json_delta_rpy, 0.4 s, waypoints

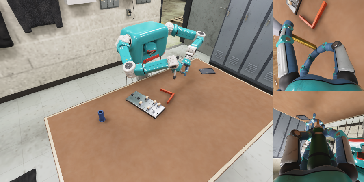R 467 -46 247, -23 73 -64, -94 1 34, 28, tips 0 -21 122, 22 0 122, 0 20 123, -19 0 122. L 439 63 146, 16 -62 -76, -99 -8 -14, 0, tips 0 5 111, 75 0 122, 0 -6 111, -85 0 118. Base. Camera 1071 -954 895, -60 48 -65, 63 78 0

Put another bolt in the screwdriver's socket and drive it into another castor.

{"right": {"position": {"x": -0.4, "y": 0.4, "z": 0.5}, "rotation": {"roll": -0.3, "pitch": 0.3, "yaw": -0.1}, "grip": 0.10, "thumb": {"thumb_x": 0.0, "thumb_y": 32.0, "thumb_z": -22.0}, "index": {"index_x": -43.0, "index_y": -5.0, "index_z": -37.0}, "middle": {"middle_x": 2.0, "middle_y": -41.0, "middle_z": -35.0}, "ring": {"ring_x": 40.0, "ring_y": -6.0, "ring_z": -33.0}}, "left": {"position": {"x": 0.3, "y": 0.3, "z": 0.4}, "rotation": {"roll": 0.2, "pitch": 0.3, "yaw": 0.0}, "thumb": {"thumb_x": 0.0, "thumb_y": -4.7, "thumb_z": -4.0}, "index": {"index_x": 0.4, "index_y": 0.0, "index_z": -0.4}, "middle": {"middle_x": 0.0, "middle_y": 9.1, "middle_z": -7.2}, "ring": {"ring_x": 0.1, "ring_y": 0.0, "ring_z": 0.4}}}
